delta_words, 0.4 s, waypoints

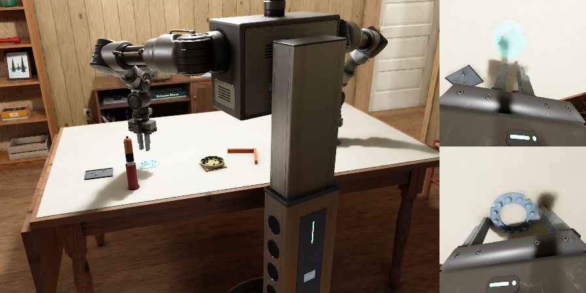R 512 737 1777, 0 100 -1, 56 1 83, 103. L -334 652 1547, 0 100 0, 90 0 -43, 21. Base. Camera 1509, -1 39 92, 100 3 0

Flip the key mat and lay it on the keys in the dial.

R right 0 close 6 L right 0 B500500500
